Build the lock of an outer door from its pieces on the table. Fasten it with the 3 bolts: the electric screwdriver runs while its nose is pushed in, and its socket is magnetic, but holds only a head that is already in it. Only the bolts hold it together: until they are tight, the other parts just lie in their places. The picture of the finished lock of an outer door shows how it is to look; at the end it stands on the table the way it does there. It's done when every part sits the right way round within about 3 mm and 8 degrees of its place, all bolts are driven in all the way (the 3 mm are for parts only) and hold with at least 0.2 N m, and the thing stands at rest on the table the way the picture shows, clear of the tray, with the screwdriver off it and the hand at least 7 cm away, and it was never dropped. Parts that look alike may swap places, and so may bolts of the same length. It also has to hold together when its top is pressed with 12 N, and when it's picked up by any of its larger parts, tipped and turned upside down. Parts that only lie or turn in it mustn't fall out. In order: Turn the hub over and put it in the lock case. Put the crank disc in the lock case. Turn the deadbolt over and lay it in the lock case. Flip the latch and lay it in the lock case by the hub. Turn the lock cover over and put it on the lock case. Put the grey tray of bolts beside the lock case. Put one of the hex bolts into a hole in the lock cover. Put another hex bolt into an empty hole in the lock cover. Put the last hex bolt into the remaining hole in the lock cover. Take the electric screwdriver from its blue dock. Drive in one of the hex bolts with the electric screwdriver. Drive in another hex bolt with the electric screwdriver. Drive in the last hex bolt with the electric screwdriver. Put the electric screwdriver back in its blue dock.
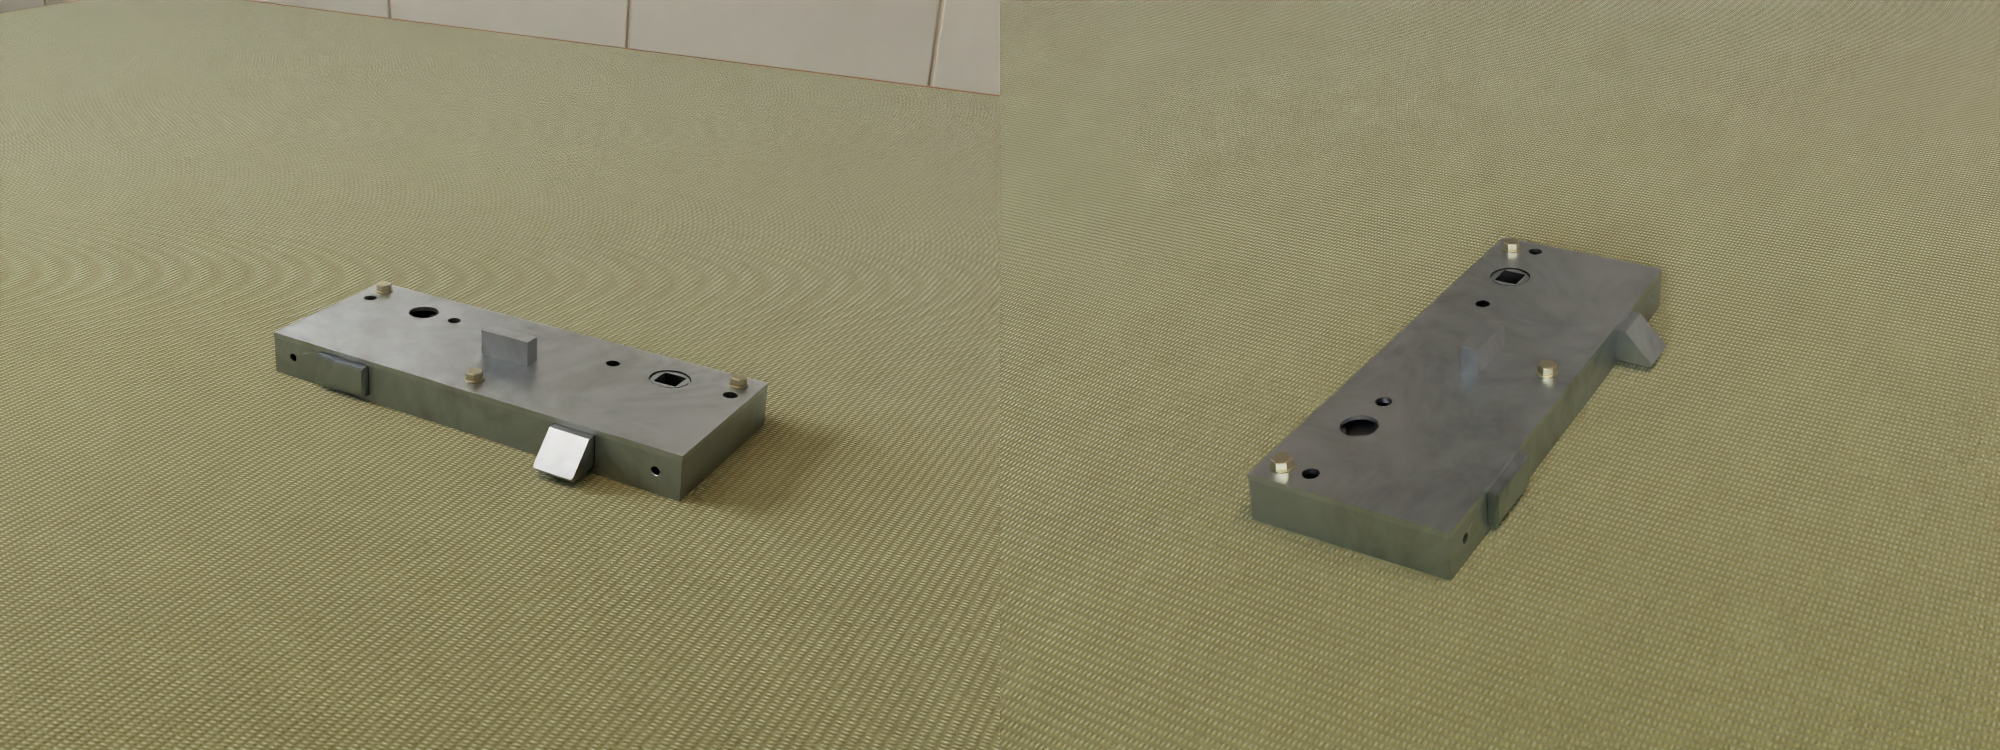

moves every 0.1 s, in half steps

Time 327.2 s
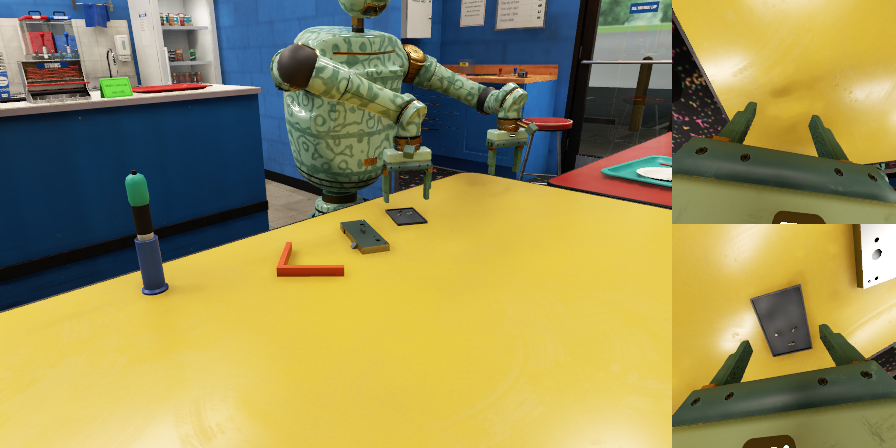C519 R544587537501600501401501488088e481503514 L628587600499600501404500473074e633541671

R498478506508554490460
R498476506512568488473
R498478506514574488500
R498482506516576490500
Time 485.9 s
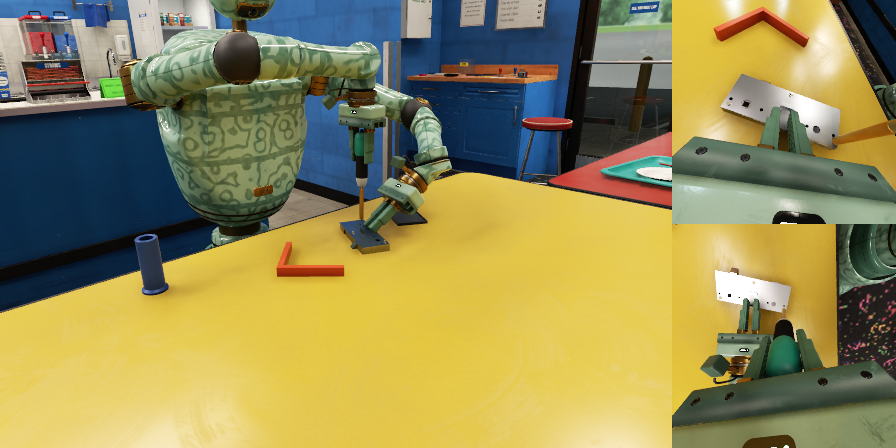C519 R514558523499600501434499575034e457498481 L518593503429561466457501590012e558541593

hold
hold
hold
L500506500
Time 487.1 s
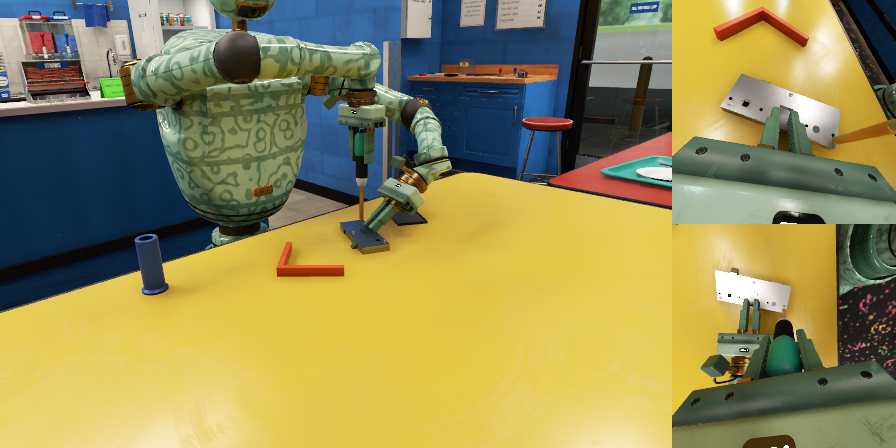C519 R514558523499600500434499575034e457497481 L518593503429561466457501590012e558541593

R500506498 L500506500
R500504500
R500498498
R498494498
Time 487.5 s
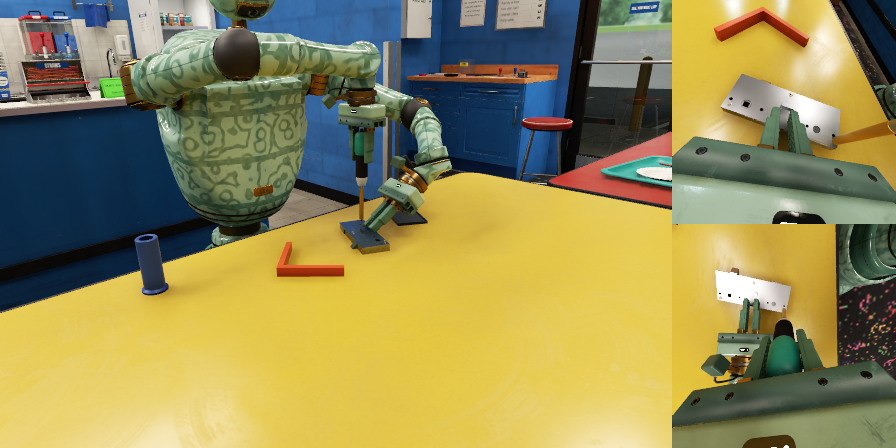C519 R514558523499600500434499575034e457496482 L518593503429561466457501590012e558541592

R500492498
R500492500 L500504502
R500490500
R500492500
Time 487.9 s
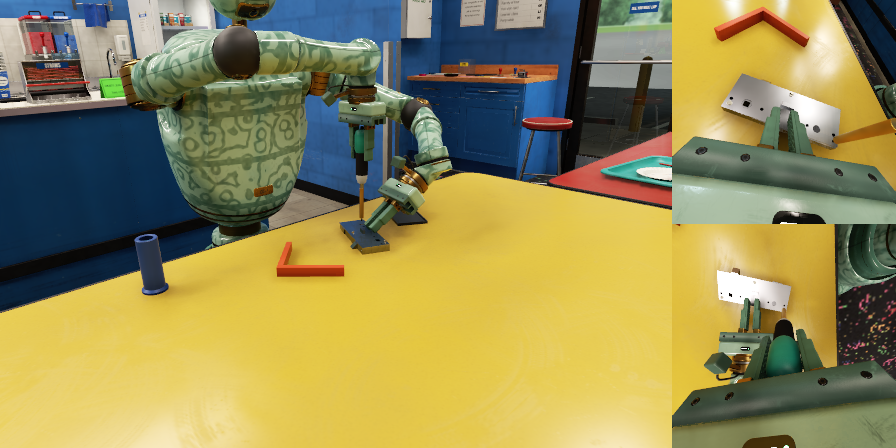C519 R514556522499600500434499575034e456495481 L518593503429561466457501590012e558541593

hold
hold
hold
hold
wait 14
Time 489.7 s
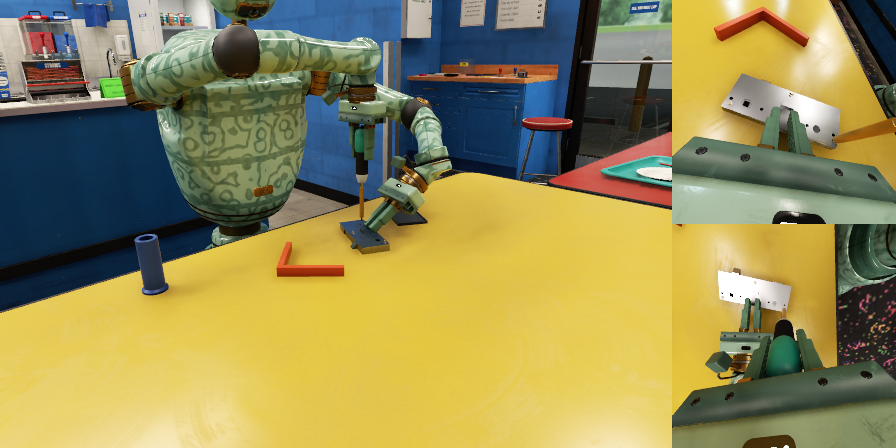C519 R515556522499600500434499575034e457495482 L518593503429561466457501590012e558541593

hold
hold
hold
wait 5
R500498500500500498500
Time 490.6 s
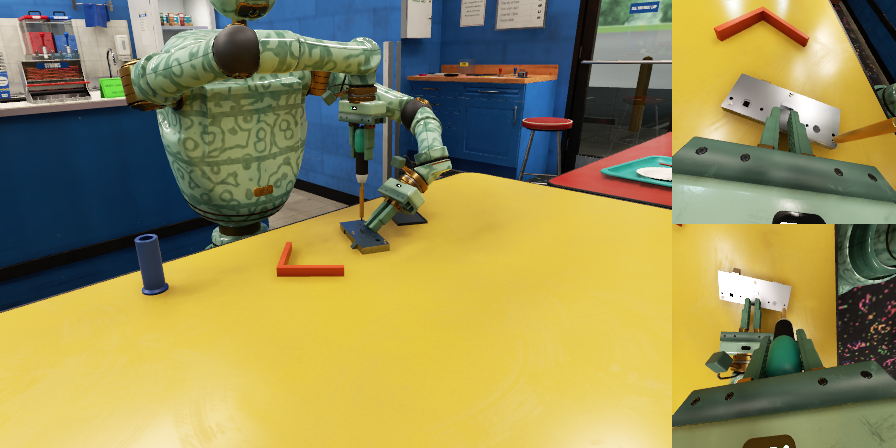C519 R515556522499600500434499575034e457495482 L518593503429561466457501590012e558541593

R500502500
R500506500
R500510500
hold
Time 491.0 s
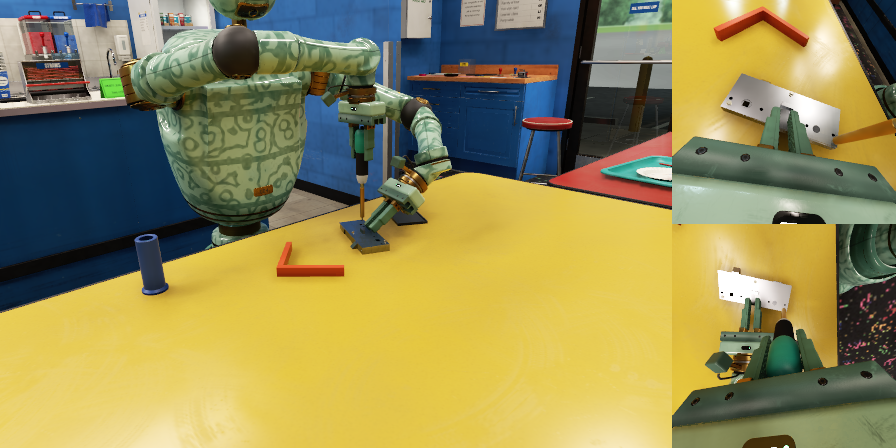C519 R515557522500600500434500575034e456495481 L518593503429561466457501590012e558540593

R500506500 L500506500
R500506500
R500508500 L500504500
hold
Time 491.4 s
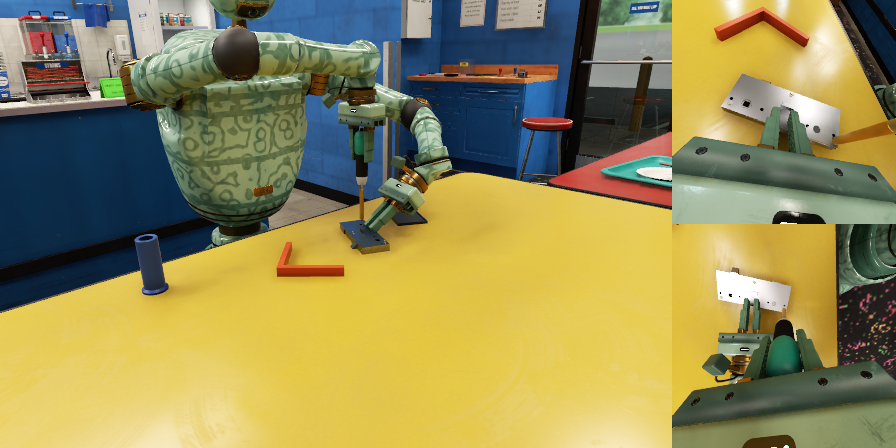C519 R514557523499600500434499575034e457496481 L518593503429561466457501590012e558541592

R502504500
L498504502
R500506500
hold
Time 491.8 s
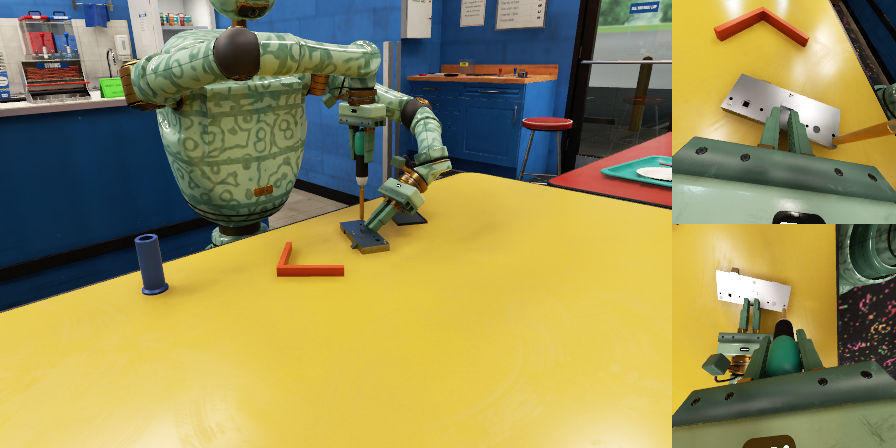C519 R515558523499600500434499575034e457496482 L518593503429561466457501590012e558541593

R500506498
R502506498
hold
hold
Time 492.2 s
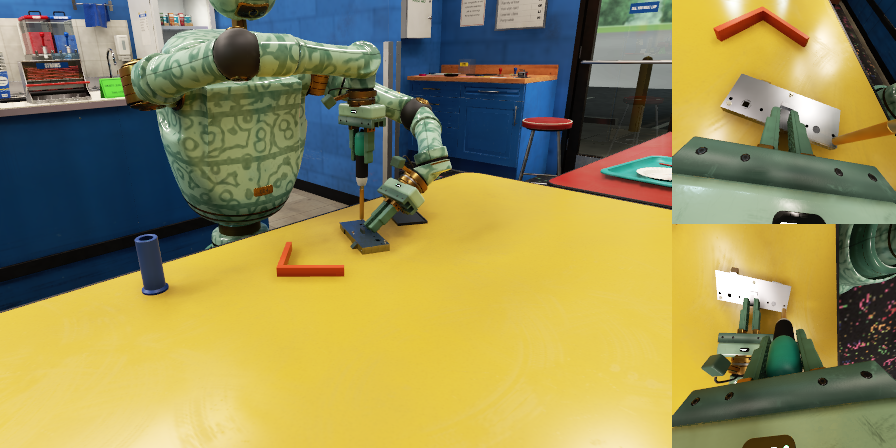C519 R515558523499600501434499575034e457496481 L518593503429561466457501590012e558541593

R500508500
hold
hold
hold
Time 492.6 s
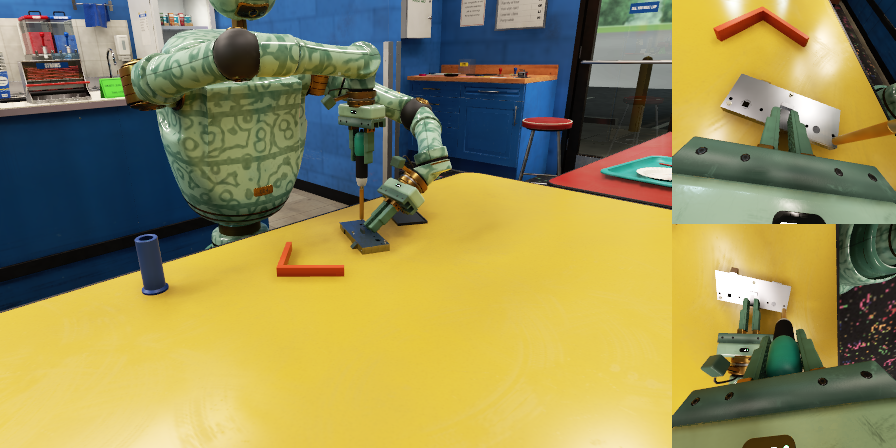C519 R514558523499600500434499575034e457496481 L518593503429561466457501590012e558541593

hold
hold
hold
R502508498
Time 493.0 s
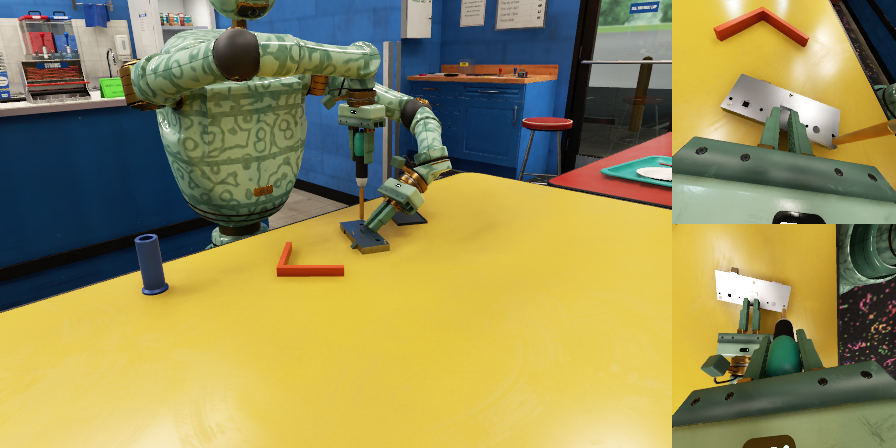C519 R514558523499600500434499575034e457496481 L518593503429561466457501590012e558541593

hold
hold
hold
hold
